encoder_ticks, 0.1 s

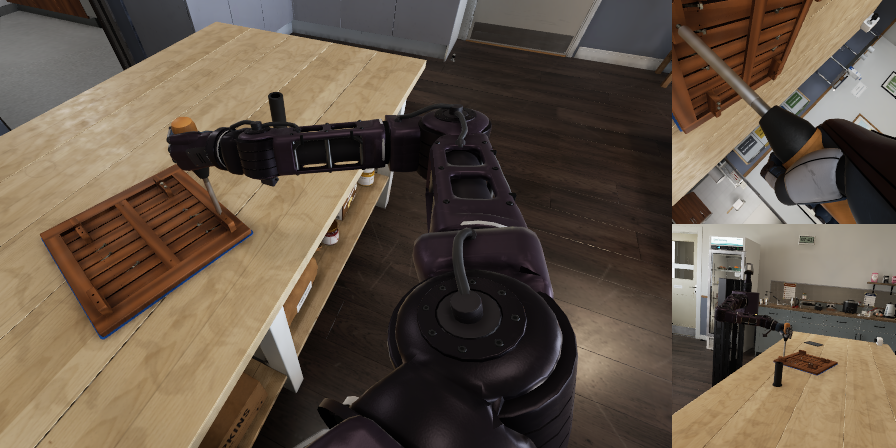R joints 64 67 -75 108 7 -30 -20, 614 -276 951, 90 -42 -13, 39 90 -21, 0, tips 31 51 88, 17 31 69, 5 25 65, -7 21 62, -18 23 63. Torso joints 583. Base. Head -51 50. Camera 99 -62 1300, 41 -50 -77, -77 -63 0
2781,2807,1200,3281,2132,1711,1822,0,31,51,88,17,31,69,5,25,65,-7,21,62,-18,23,63,583,0,0,2048,1471,2617

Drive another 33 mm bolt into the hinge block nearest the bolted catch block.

2780,2807,1200,3281,2131,1710,1823,0,29,63,80,18,38,44,4,38,46,-8,35,43,-19,33,37,583,0,0,2048,1471,2617
